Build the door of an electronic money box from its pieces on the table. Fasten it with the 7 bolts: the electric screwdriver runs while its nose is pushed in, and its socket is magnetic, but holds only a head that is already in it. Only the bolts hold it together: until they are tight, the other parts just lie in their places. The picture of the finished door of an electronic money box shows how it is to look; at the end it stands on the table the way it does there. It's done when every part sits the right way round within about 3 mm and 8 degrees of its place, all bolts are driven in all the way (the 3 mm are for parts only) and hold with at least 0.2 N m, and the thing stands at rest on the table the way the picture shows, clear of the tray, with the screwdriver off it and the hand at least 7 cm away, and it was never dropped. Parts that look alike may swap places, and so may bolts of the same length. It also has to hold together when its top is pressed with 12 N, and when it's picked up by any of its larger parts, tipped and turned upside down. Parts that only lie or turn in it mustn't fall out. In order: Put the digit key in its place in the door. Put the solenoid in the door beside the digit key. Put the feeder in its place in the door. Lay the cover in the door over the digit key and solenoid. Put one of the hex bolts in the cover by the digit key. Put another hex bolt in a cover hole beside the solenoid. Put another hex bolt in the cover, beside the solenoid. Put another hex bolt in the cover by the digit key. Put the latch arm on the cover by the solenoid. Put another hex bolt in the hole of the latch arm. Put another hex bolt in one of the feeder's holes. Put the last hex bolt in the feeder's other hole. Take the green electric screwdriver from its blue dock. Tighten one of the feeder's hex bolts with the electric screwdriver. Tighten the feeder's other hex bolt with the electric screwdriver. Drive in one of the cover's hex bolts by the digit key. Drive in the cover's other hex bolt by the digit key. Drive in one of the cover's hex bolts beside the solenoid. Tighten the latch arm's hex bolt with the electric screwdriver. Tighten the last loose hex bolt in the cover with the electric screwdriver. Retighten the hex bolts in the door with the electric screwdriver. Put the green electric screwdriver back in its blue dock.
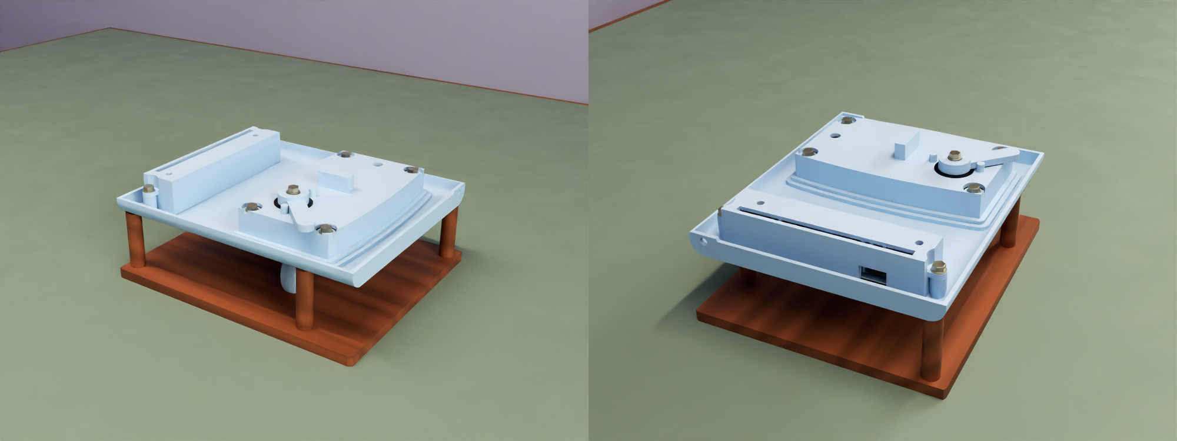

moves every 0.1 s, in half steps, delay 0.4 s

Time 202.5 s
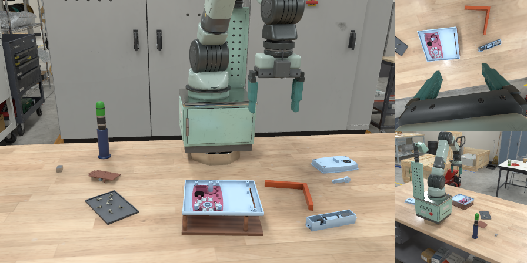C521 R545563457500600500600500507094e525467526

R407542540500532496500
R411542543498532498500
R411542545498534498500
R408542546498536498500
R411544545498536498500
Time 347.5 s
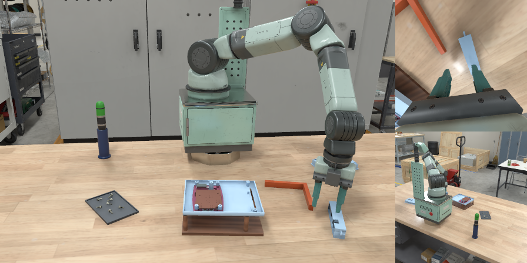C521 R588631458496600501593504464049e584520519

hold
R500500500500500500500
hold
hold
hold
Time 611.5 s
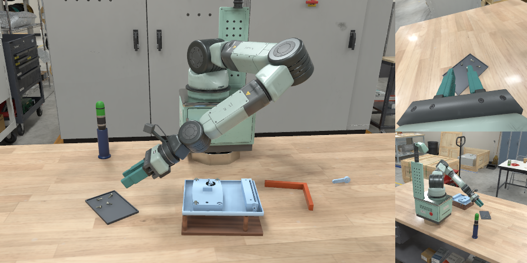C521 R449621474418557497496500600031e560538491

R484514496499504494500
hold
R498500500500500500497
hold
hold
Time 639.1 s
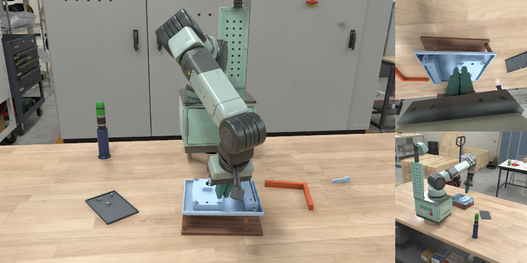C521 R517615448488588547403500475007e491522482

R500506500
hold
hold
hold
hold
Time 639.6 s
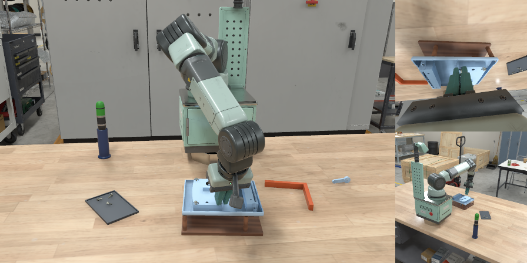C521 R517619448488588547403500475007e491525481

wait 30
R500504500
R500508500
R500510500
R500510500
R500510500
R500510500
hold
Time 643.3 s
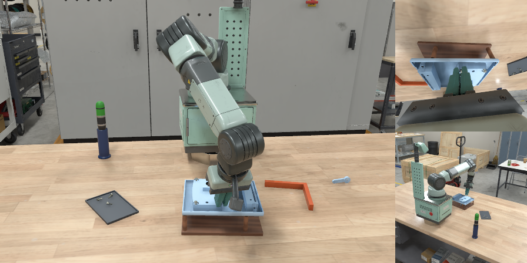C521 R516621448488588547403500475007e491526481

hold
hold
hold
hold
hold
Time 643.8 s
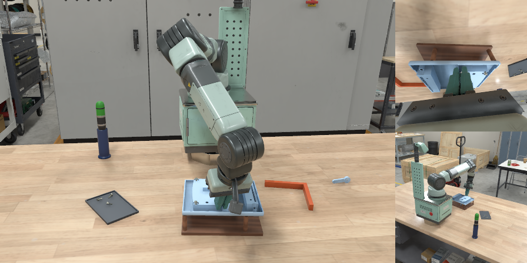C521 R516622447488587547403500475007e491527481

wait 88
R500502500500500500506
hold
hold
hold
hold
R500498500
R500492500
R506488505500502500500
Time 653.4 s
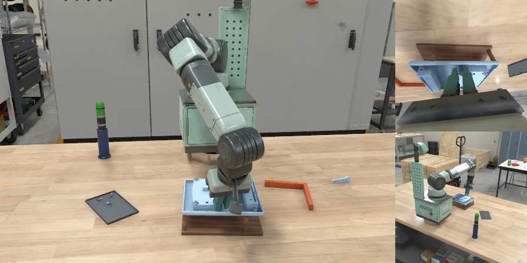C521 R516622447488587547403500475013e492527481

R515484510498506500500
R532482518496512500500
R546478523494520499500
R563482533492526499500
R576484544490532499500
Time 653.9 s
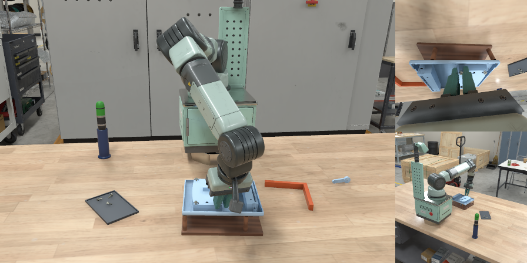C521 R517621448488587547403500476013e491526481

R583488551490534499500
R585490554490538499500
R585490554490538501500
R584488556490540501500
R585488554488538503500
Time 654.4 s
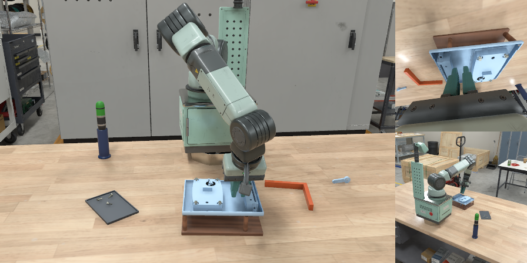C521 R530617455497590543400500494013e492517484

R585492548488538503500
R587494548490538503500
R585496548492538503504
R587498552491538505500
R587500554489538507508
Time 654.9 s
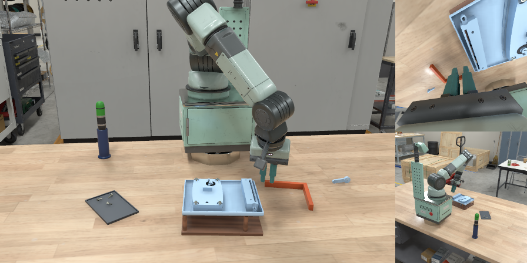C521 R552614469509594533404500527013e499505488

R586506558489538507500
R586510560491538507505
R582514557493538507500
R579514551493538507503
R581520547493540509500
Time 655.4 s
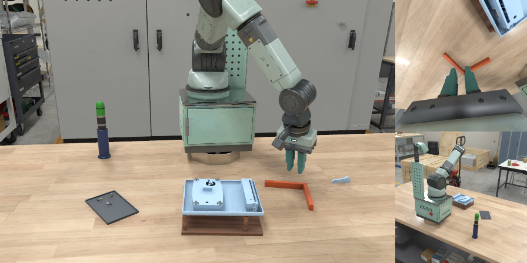C521 R574613482514597520419500558021e518495493

R584522545493538509500
R583528547493538509500
R583536551493538509500
R581542551495538511500
R577542547497536512504
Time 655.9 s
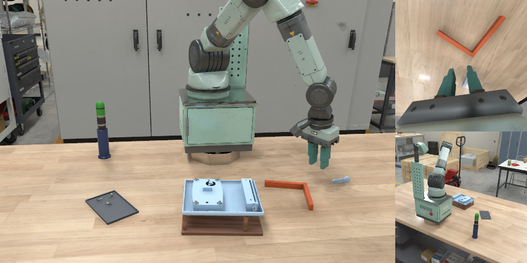C521 R595617495512599509443499582029e546491504

R572540544497532510500
R558534539497526508500
R541524529498518504497
R528516519500512502500
R513508507500506502500
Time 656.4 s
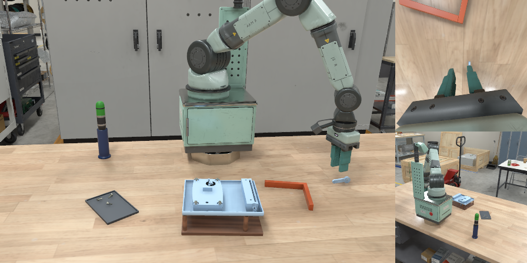C521 R616626508504600502473499596031e573498520

R506504505
hold
hold
hold
hold
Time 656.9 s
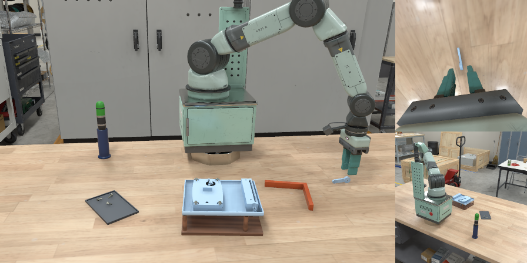C521 R626632514500600500488500599030e583506528

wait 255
R498500500
hold
hold
R498500500
hold
hold
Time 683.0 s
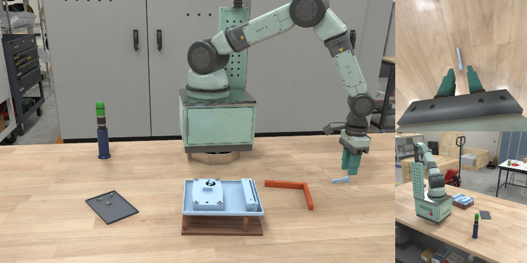C521 R626632515500600500488500599030e583506528

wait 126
R500500500500500500494
R500504500
R500510500500500500487
R500516498
R500522498
R500524498
R498522502
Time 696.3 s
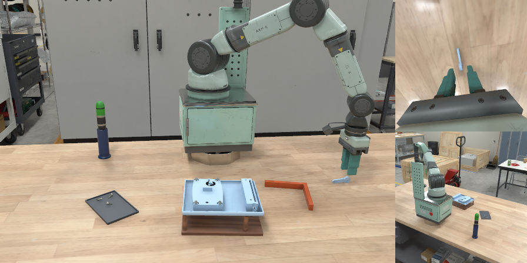C521 R626632515500600500488500599030e583506528

R500514502
R500508502
R500504500
hold
R500502500500500500483
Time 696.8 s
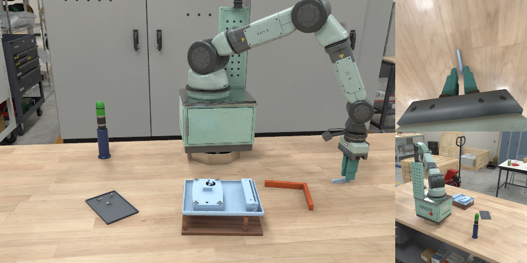C521 R626637514500600500488500599017e585510527

hold
R500500500
hold
hold
hold
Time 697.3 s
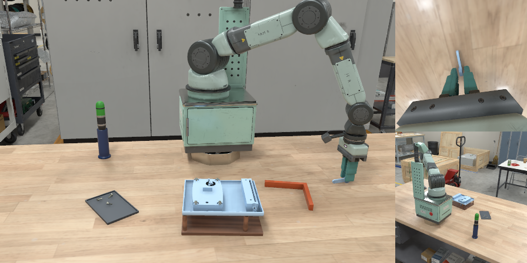C521 R626639515500600500488500599017e585511527

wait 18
R500494500
R500488498
R502478498498502500500
R502472500494504499500
R504476500486506498500
R504488498478510498500
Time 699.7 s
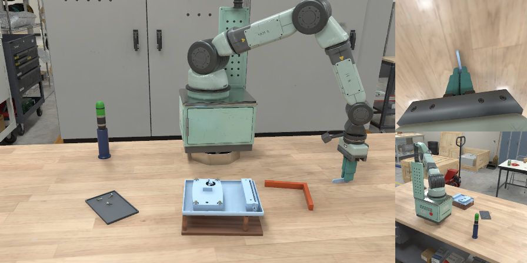C521 R626638515500600500488500599007e585510527

R506498497470514499500
R509504495468518500500
R508506497466518500500
R506506497466518500500
R506506497464518502500
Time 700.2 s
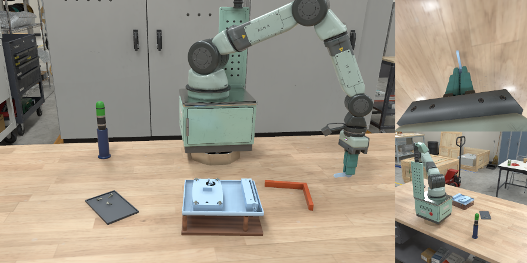C521 R627633514501600491493509599007e587505535

R506506497463518504500
R506506499465518504500
R504506500465518504500
R502504498465516506500
R502504498467516508500
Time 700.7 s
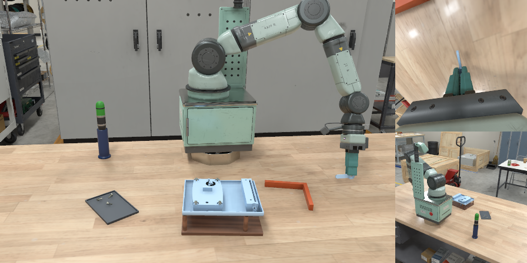C521 R628635513496593463508537593007e596512563

R502504498467518508500
R504504500467518508500
R504504502469516511500
R504504502471514511500
R502506502477512508500
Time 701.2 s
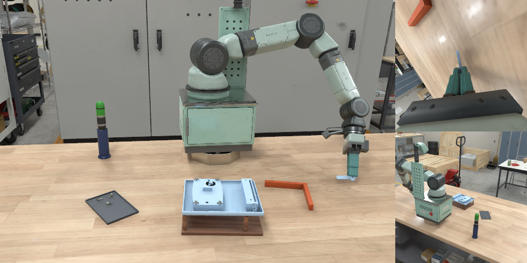C521 R629636513484577439518563575007e600529585

R502510502485508506500
R502510500494504503500
R500508500
R500504500
R500502500500500500500
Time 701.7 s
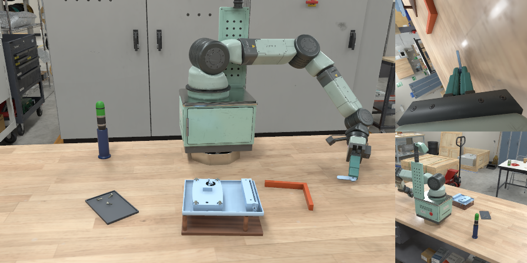C521 R630637514469558424522582553007e600547593

hold
hold
hold
hold
hold
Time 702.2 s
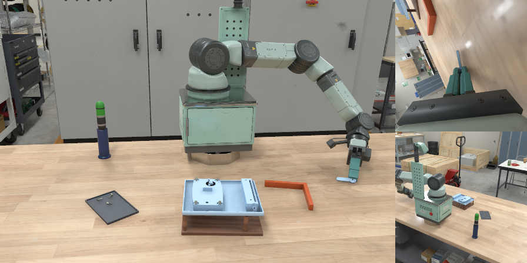C521 R630639514467555423521584550007e600551592

hold
hold
R500502500
R500504500
R500506500
R500506498
R500500500
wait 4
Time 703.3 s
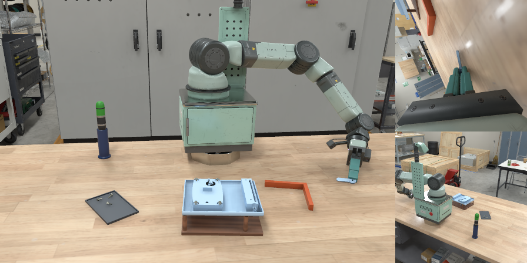C521 R630639514467554423521584550007e600552592

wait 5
R500500498500500500515
R500498498
R498498498500500500505
R498496498
R500504502502500500496
R500500498500500500500
hold
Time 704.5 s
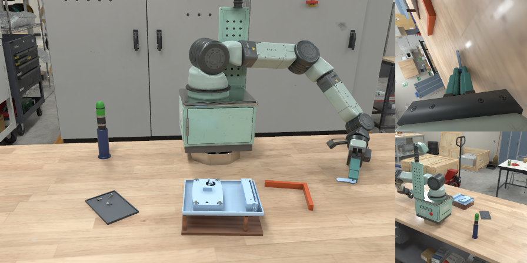C521 R630639513467554423521584550012e600552592

hold
R498500500
hold
hold
hold
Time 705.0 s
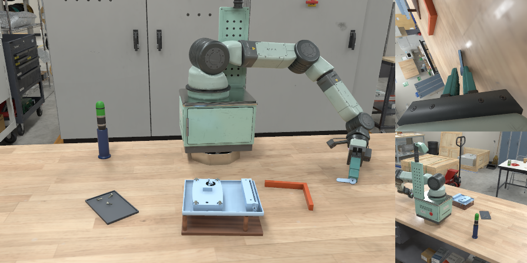C521 R630638513467555423521584550014e600551592

hold
hold
hold
hold
hold
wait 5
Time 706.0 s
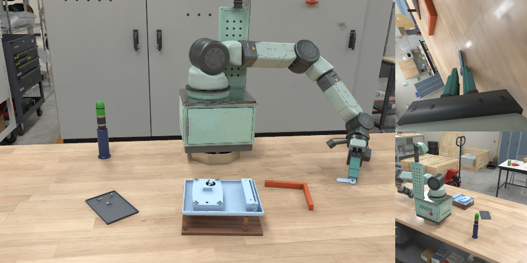C521 R630638513467555423521584550014e600551592

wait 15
R502500502
R504500504
R503500506
R503500508
R503498510
R505494513
R505490513500500500504
R505488513504500498500
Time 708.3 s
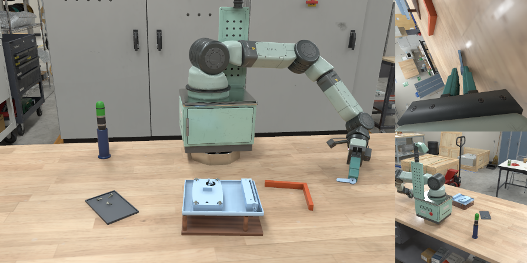C521 R630638514467555423521584550014e600551592

R505490511508502499500
R503490508514504498500
R500490504520506498503
R498494500528506497500
R496500498534506498504
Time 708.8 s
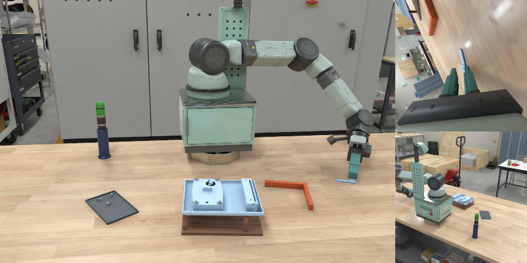C521 R632636517467556424522583552018e600549594

R496500496536508498500
R496502496538508498504
R497500494540506498500
R494500495540504498504
R494500495540504500500
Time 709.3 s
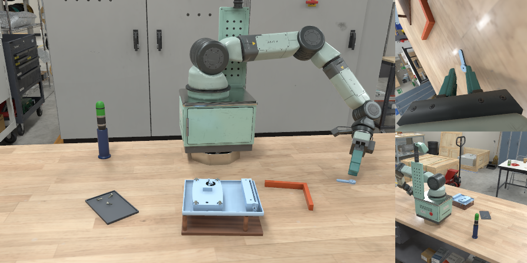C521 R631635518465572441526569568025e601538585

R494502497540504502504
R494500495540502502500
R494500495538502502504
R492498495538500502500
R492498495538500504500
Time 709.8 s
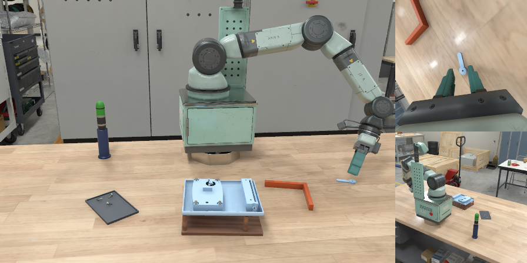C521 R630635516463588471530541586037e601527565

R494496495532498503500
R496498498526498503503
R498498500518498502500
R498500498512500501500
R500500500
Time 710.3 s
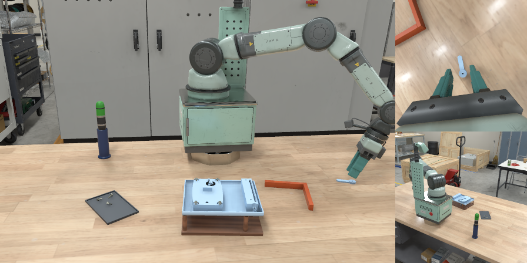C521 R629635515461592502530511595041e598526545

hold
hold
hold
hold
hold
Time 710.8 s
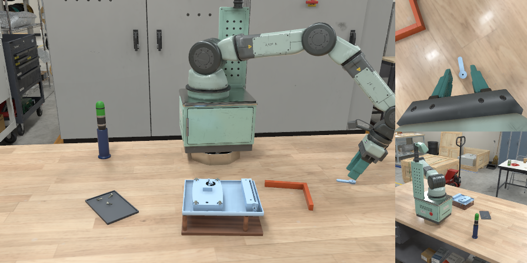C521 R628634515460591512529500596044e596529537

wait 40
R500500500502500500494
R500504500
R500512500500498500486
R500518500
R500522500500498500500
R498522500
R498518500
R500512500
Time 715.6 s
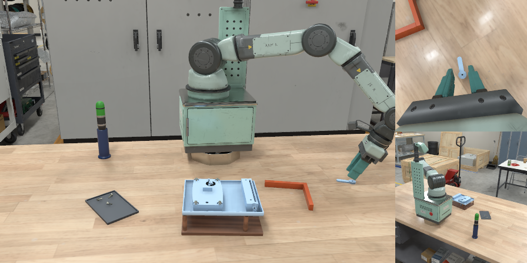C521 R628635515460591513529499596030e596530537

R500508500500500500503
R500504500
hold
hold
R500500500500500500467
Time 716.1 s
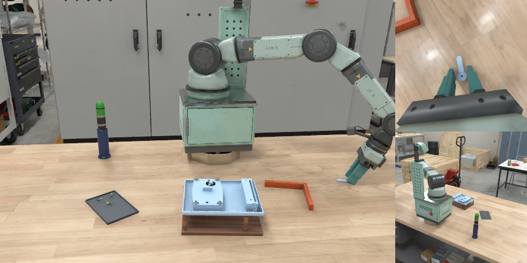C521 R628640515459591512528499596030e597534537

hold
hold
hold
hold
hold
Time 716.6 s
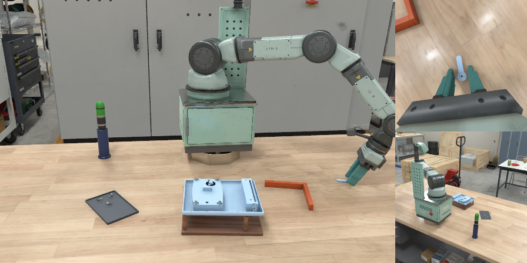C521 R628640515459591512528499596032e597535537

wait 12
R500498500
R500492500
R498484498
R490474495
R477464489500502502500
R462454484500506502500
R446448478502508504500e481436494
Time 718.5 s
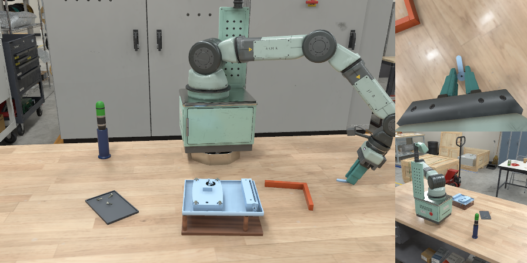C521 R628640515459591512528499596021e597534537

R432446474502508504500
R418446475501510506500
R412450474501512506500
R407452472503512506500
R403454471504512504500
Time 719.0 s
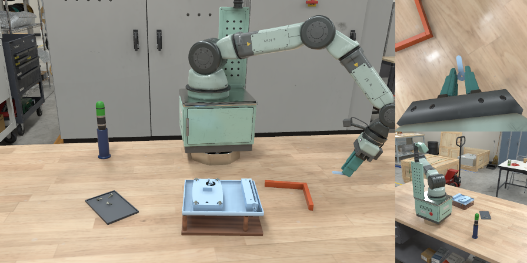C521 R621630512459590514531500595021e594522535

R403462471504512504500
R399470467501512506500
R397478465501512506500
R393482466503514506500e465474474
R397488469503514506500
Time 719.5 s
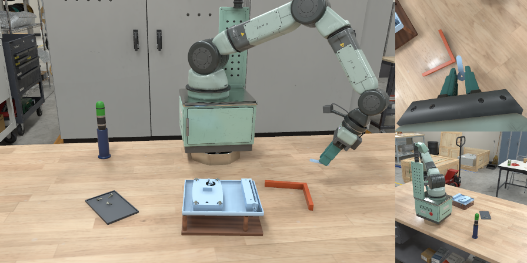C521 R598617505457588520540499592021e584505531

R399494469503512506500
R399498467503512506500
R395500464504514504500
R397504465504514504500
R393506466504514504500
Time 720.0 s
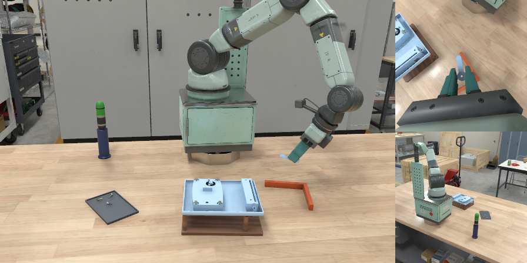C521 R571612497456586527551499586021e574496524

R395508468503512506500
R397508467503512506500
R401508465504512504500e465520456
R403508465504512504500
R411508468502512504500
